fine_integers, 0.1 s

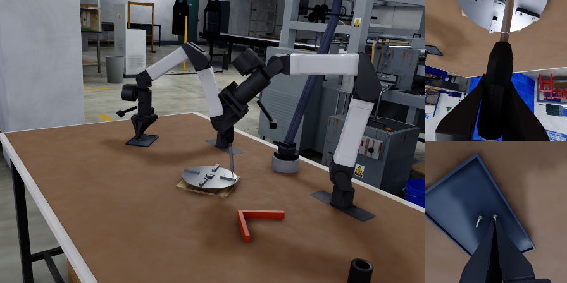R 348 -525 15, 0 0 -100, 42 -91 0, 1. L 305 15 199, 47 -51 -72, 75 67 2, 29. Camera 1032 922 531, -57 -76 -31, -81 58 6
34780,-52489,1503,30692,6704,-73,142,30517,1544,19922,9940,21997,-3761,2867

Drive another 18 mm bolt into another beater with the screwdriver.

34778,-52488,1503,30692,6704,-75,0,30512,1555,19862,9953,21994,-3785,1802
